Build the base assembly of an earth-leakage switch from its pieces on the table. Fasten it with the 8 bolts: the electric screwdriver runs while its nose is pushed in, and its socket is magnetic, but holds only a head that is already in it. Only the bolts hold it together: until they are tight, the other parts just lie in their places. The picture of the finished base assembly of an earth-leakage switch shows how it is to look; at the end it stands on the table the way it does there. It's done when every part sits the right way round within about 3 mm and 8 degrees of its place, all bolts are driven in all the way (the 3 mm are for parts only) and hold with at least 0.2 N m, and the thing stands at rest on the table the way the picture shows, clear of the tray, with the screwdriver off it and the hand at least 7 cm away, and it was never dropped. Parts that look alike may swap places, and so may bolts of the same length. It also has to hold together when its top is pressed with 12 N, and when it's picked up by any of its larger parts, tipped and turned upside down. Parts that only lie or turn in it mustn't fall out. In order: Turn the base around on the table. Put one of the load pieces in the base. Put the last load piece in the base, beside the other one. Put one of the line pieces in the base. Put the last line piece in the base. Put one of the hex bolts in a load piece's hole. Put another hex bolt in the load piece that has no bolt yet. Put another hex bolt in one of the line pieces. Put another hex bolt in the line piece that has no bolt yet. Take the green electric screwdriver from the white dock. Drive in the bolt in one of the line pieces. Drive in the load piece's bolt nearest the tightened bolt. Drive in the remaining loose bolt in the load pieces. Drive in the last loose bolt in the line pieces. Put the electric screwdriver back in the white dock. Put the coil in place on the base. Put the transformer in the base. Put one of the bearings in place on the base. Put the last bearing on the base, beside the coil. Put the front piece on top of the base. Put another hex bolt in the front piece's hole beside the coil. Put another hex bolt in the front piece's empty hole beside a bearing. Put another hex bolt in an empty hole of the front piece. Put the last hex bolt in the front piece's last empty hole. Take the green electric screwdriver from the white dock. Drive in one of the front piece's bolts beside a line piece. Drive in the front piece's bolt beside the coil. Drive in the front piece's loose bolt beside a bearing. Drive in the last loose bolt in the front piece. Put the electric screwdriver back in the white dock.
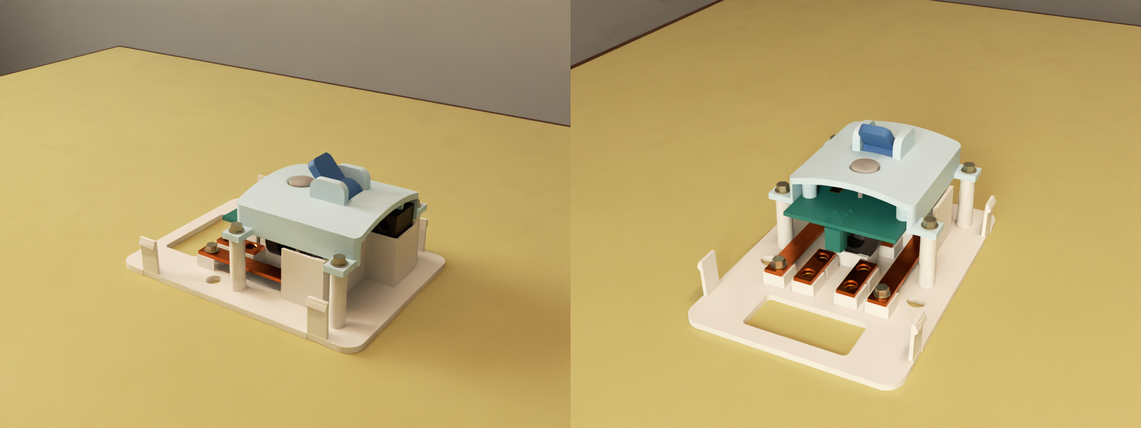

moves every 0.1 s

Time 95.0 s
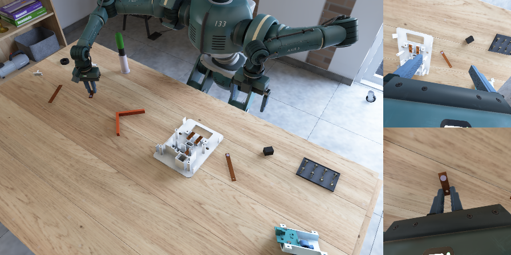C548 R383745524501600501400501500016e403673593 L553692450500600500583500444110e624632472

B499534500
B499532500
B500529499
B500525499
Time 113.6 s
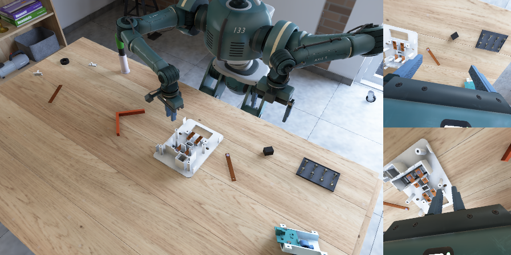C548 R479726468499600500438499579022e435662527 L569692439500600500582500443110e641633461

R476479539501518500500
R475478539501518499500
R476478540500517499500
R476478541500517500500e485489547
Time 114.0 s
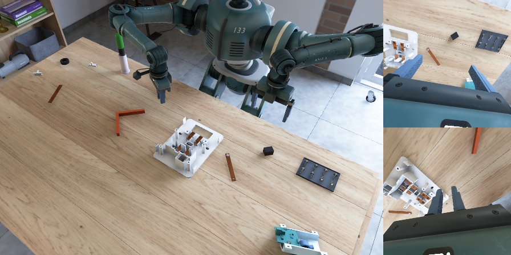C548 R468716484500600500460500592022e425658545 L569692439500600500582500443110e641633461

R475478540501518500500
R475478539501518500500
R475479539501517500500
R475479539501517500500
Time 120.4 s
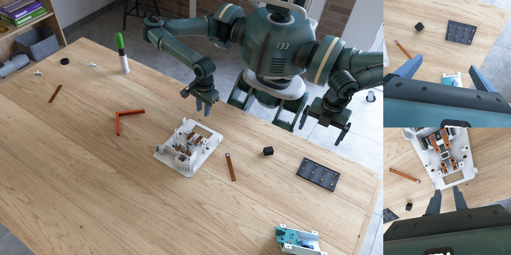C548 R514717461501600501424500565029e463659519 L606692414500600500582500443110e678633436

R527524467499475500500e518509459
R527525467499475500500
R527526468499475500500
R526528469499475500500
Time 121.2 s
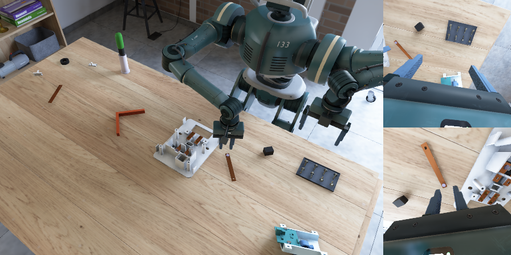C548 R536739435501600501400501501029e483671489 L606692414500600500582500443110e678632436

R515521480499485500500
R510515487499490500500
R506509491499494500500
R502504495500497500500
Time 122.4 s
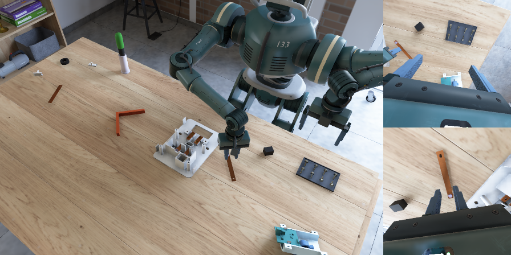C548 R540745430501600501401501487029e491675484 L606692414500600500582500443110e678632436

R500503500
R500506500
R500511499
R499515498
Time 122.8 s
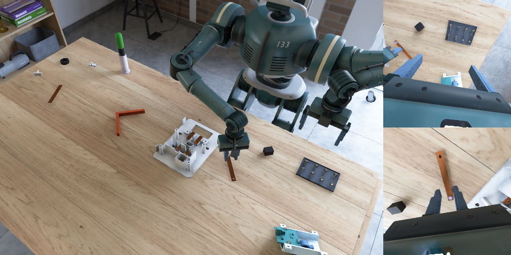C548 R540748429501600501401501487029e491677484 L606692414500600500582500443110e678632436

R500516499
R500514499
R500512500
R500511500
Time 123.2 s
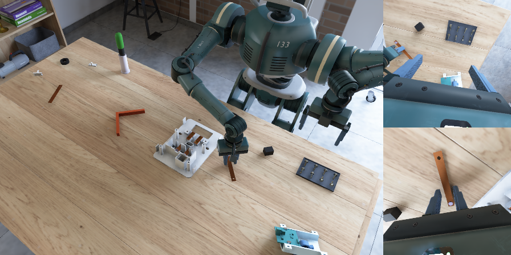C548 R540754429501600501401501487029e492680484 L606692414500600500582500443110e678632436

R500508500
R500506500
hold
hold
R500501500500500500472
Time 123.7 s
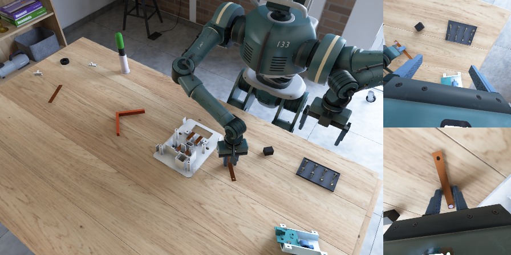C548 R540756429501600500401501487029e492681484 L606692414500600500582500443110e678632436

hold
hold
hold
hold
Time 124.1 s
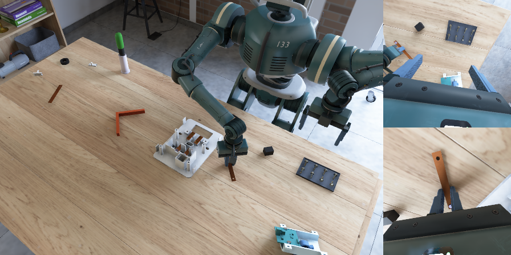C548 R539756429500600500401500487015e492681484 L606692414500600500582500443110e678632436

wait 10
R501500500
R501497500
R501491500
R499483500500499500500
R497476501499495499500
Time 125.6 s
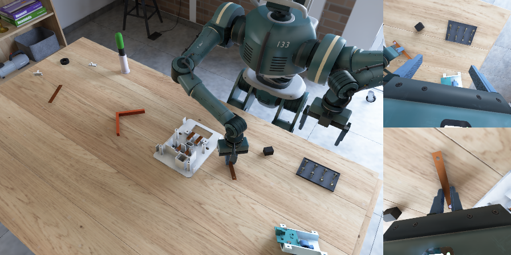C548 R540752429501600500401501486015e492679484 L606692414500600500582500443110e678632436

R495471502499491498500
R492469503498485498500
R490469504497480498500
R488472504496475497500
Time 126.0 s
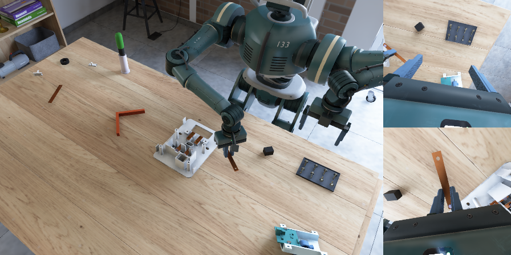C548 R537740430504600497406503466015e486673487 L606692414500600500582500443110e678632436

R487476505496472497500
R486481505496471497500
R485485505495471498500
R485488505494471498500
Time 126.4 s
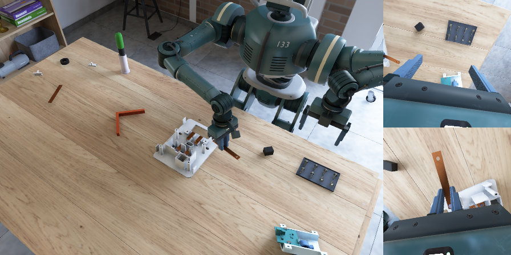C548 R531731432510599494428503431015e478670494 L606692414500600500582500443110e678632436

R486489505494471498500
R486491505493471498500
R485493505493471499500
R485495505492471499500
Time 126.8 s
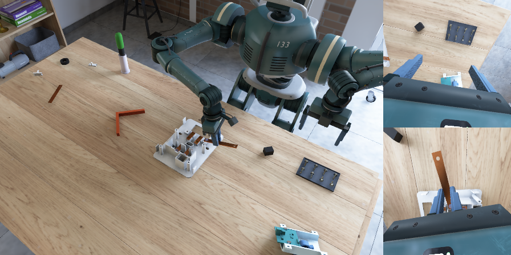C548 R525727434516598489463496407015e472670501 L606692414500600500582500443110e678632436

R486495505492471499500
R486496505492471500500
R486496505491471500500
R486498505490472500500
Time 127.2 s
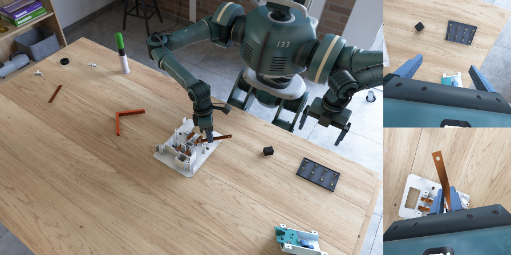C548 R519725436523596485505483402015e467672509 L606692414500600500582500443110e678632436

R486500505490472501500
R486503505490472501500e492504517
R486506505489472501500
R485509505488473502500
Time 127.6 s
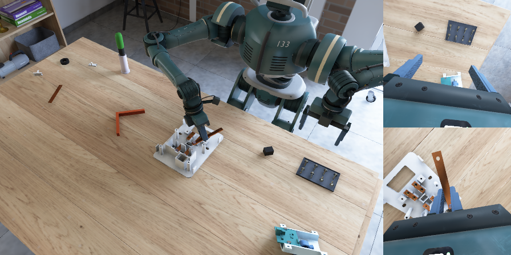C548 R513726438529594480543469415015e463674516 L606692414500600500582500443110e678631436

R486513506488473502500
R488516505490477502500
R490519503492481502500
R493519502494486502500
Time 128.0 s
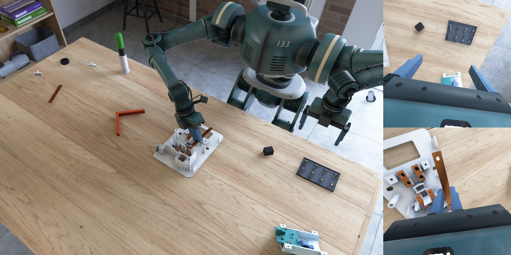C548 R508733440534591477569459440015e461679523 L606692414500600500582500443110e678631436

R496517502496491501500
R498513502498496500500
R499508500499499500500
R499504500
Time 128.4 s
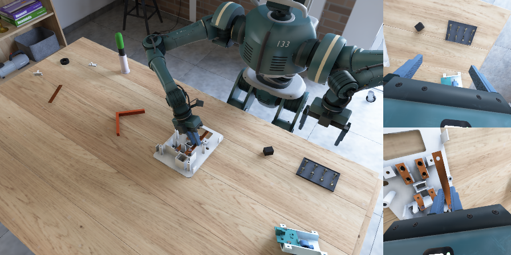C548 R507739440535590476574457448015e461682524 L606692414500600500582500443110e678631436

R500502500
hold
hold
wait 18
R499500500
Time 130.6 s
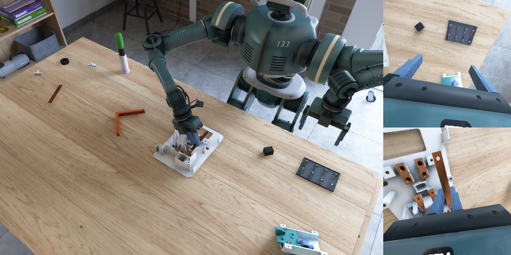C548 R507739440535591476574458448015e461682524 L606692414500600500582500443110e678631436

R499501500499500500500
R499503500
R500504500
R500505500
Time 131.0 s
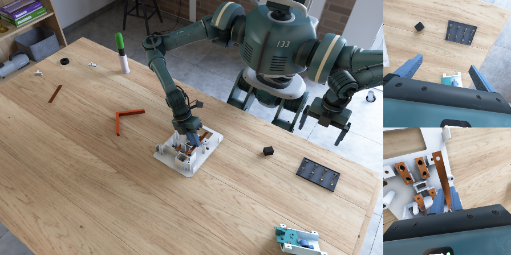C548 R506740440535590475574457448015e461683525 L606692414500600500582500443110e678631436

R500506500
R500506500
R500505500
R500505501
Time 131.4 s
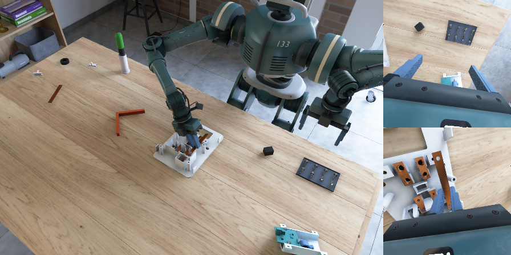C548 R506743440535590475574457448015e462684525 L606692414500600500582500443110e678631436

R500506501501500501500
R500506500503500504500
R500505500505500507500
R500505500507500509500
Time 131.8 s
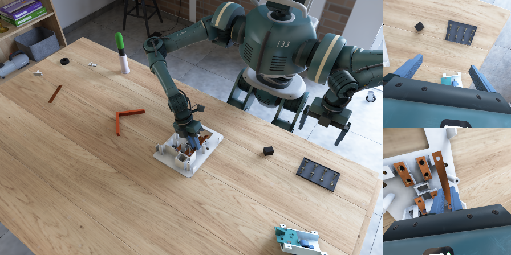C548 R506745441530593479576463446015e463684522 L606692414500600500582500443110e678631436

R500505500507500510500
R500505499507500510500
R500505499507500510500
R500505500507500510500
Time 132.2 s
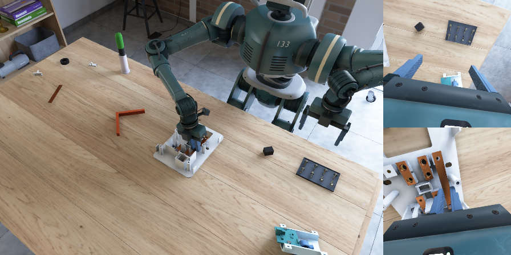C548 R506748440516598489580480444015e466682514 L606692414500600500582500443110e678631436

R500504500507500510500
R500505500507500510500
R500505500505500508500
R500505500503500505500
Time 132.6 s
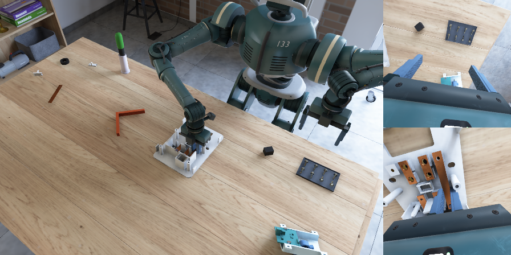C548 R506750440502600498582497442015e469680507 L606692414500600500582500443110e678631436

R500505500
R500505500
R500505500e500499498
R500504500
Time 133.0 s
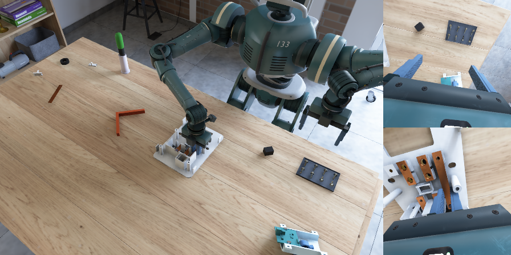C548 R506751440501600499582499442015e470680505 L606692414500600500582500443110e678632436

R500500500
hold
hold
hold
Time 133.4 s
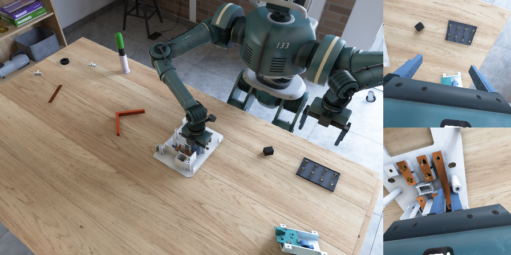C548 R506751440501600499582499443015e470680505 L606692414500600500582500443110e678632436

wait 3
R500500500500500500514
R500500500500500500503
hold
R500499500
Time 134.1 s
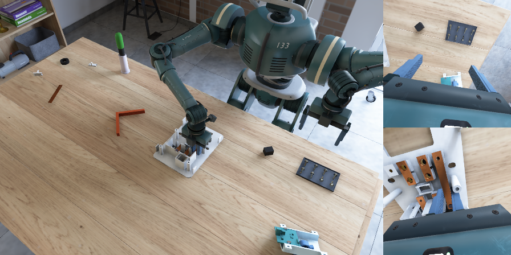C548 R506751440501600499582499443018e470680505 L606692414500600500582500443110e678632436

R500497500
R500490500
R500484501
R501476501
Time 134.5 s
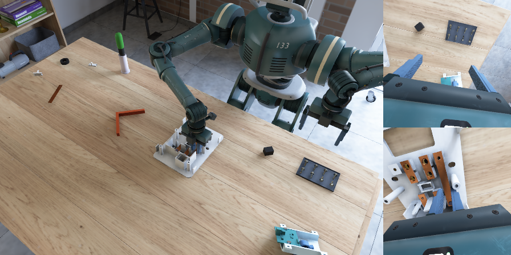C548 R506748441501600499582499443018e469678506 L606692414500600500582500443110e678632436

R501469500
R500472500
R499481500
R500490500
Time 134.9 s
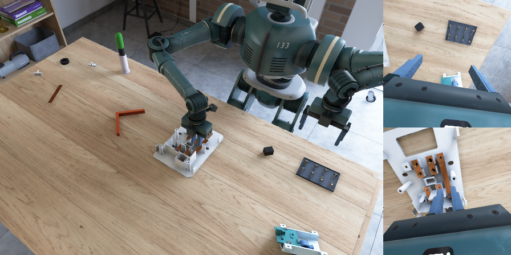C548 R506737441501600499582499442018e469673506 L606692414500600500582500443110e678632436

R500496500
hold
hold
hold
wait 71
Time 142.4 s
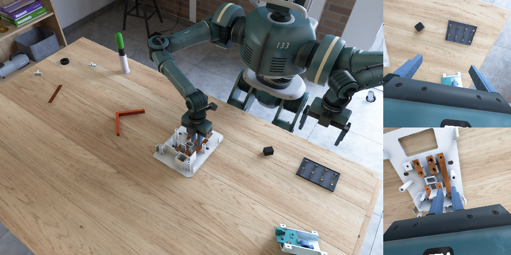C548 R506736441501600499582499443018e469672506 L606692414500600500582500443110e678632436

R499499502500501500500
R498496505500503500500
R495492511500506500500
R491487518501510500500
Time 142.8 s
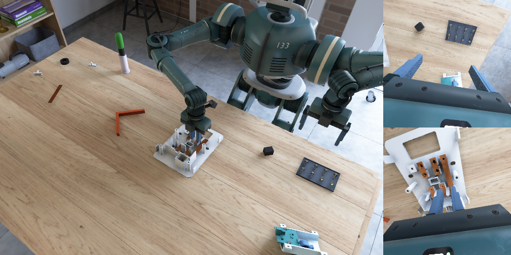C548 R505734444500600499578499437018e467671508 L606692414500600500582500443110e678632436

R488482526501515500500
R485477532500519500500
R484475536500521500500
R483474537501521500500
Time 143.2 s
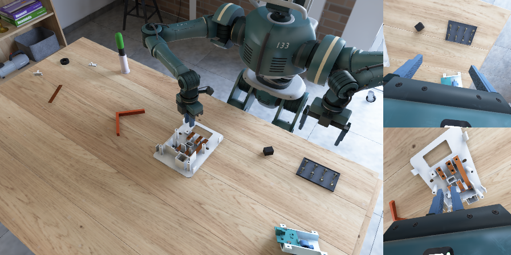C548 R498724458500600499558499418018e461667521 L606692414500600500582500443110e678633436

R483473538501522500500
R482472538501522499500
R482473538501522499500
R482473538501522500500e497489543
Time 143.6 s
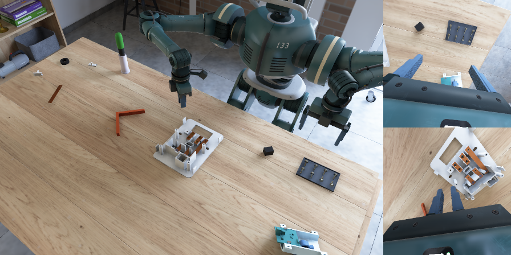C548 R490712474501600500529500404018e457663539 L606692414500600500582500443110e678633436

R483473538501522500500
R483472539501522500500
R483472538501522500500
R483473537501521500500
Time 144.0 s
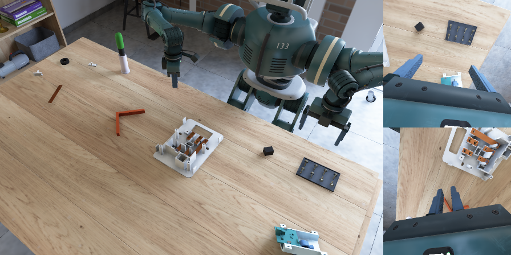C548 R483701490501600500497500400018e458661557 L606692414500600500582500443110e678633436

R485477533501519500500
R487481527501516500500
R491486520501512500500
R494491513500507500500
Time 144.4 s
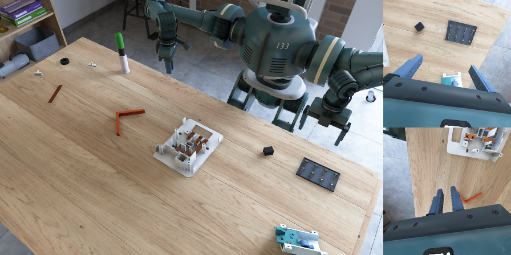C548 R478693500501600500476500403018e460661569 L606692414500600500582500443110e678633436

R497495507500503500500
hold
hold
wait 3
B500499500
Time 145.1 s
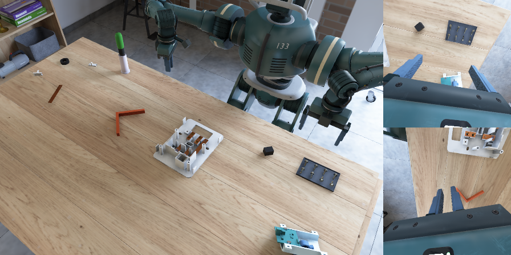C548 R478692501501600500475500403018e460661571 L606692414500600500582500443110e678633436

B500497500
B500494500
B500491500
B500487500
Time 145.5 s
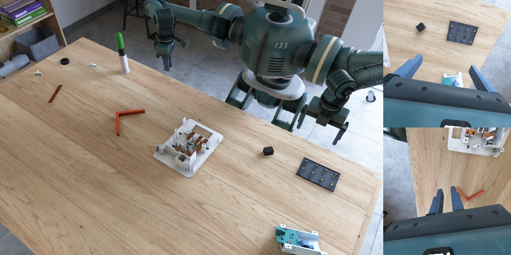C548 R476692503501600500475501403018e458661572 L604692415500600500582500443110e676633437

B500485500
B500482500
B500479500
B500477500
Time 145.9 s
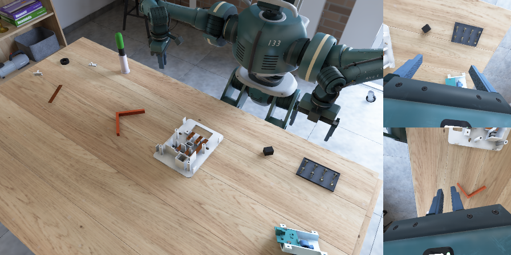C548 R470692507501600500475501403018e452661576 L598692419500600500582500443110e670633442

R499500500500501500500 B500475500
R500500500 B500472500
B500470500
B500468500
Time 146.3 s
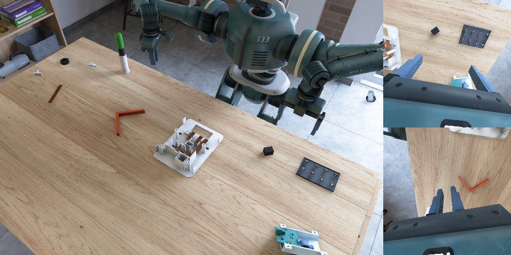C548 R460692513501600500474501403018e443661583 L588692426500600500582500443110e660633448

B500466500
B500465500
B500463500
B500462500
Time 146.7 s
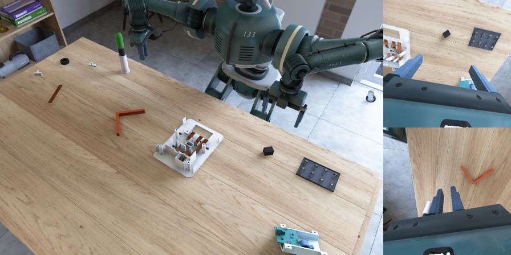C548 R448692522501600500474501403018e430661591 L576692434500600500582500443110e648633457

B500461500
B500461500
B500460500
B500459500
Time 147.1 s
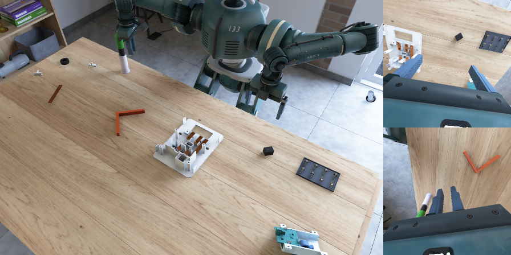C548 R434692531501600500474501403018e417661601 L562692444500600500582500443110e634633466

B500459500
B500459500
B500460500
B500460500
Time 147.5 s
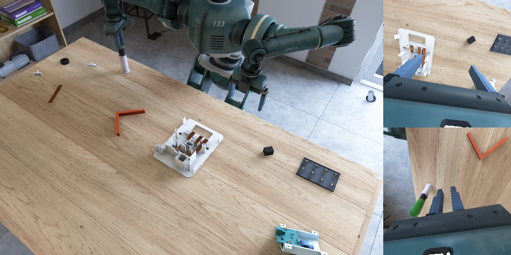C548 R420692541501600500474501403018e402661610 L548692454500600500582500443110e620633476

B500461500
B500462500
B500464500
B500465500
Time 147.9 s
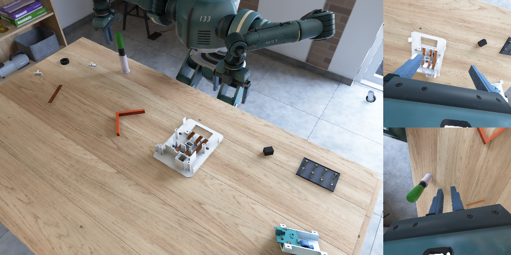C548 R406692550501600500474501403018e389661620 L535692463500600500582500443110e606633485

B500466500
B500468500
B500470500
B500473501
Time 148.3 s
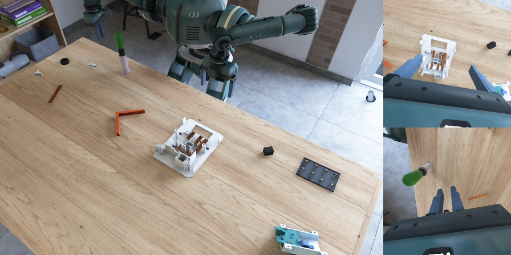C548 R395693558501600500474501403018e378661627 L523692471500600500582500443110e595633493

B500475501
B500477500
B500479499
B500482500
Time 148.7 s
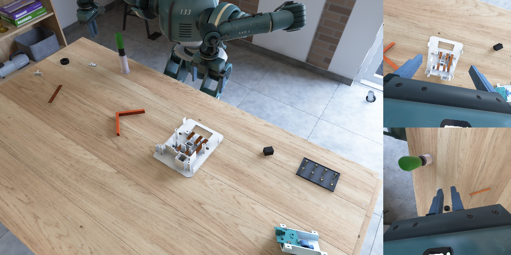C548 R387693564501600500474501403018e369661633 L515692476500600500582500443110e587633498

B500485500
B500488500
B500491500
B500494500
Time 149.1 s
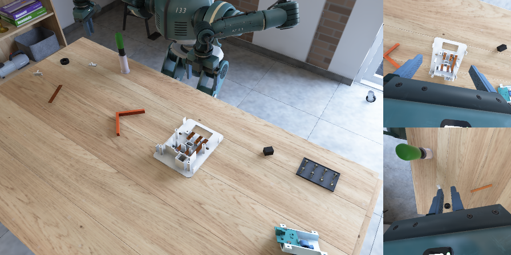C548 R382693567501600500474501403018e365661636 L511692479500600500582500443110e582633501

hold
hold
hold
hold
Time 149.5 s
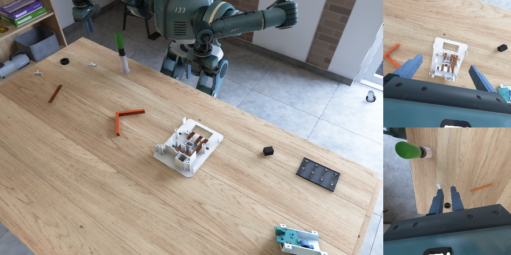C548 R382692567501600500474501403018e364661636 L510692480500600500582500443110e582633502

hold
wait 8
R500500500500500500510
R498502499500502500500
R495505497500504500500
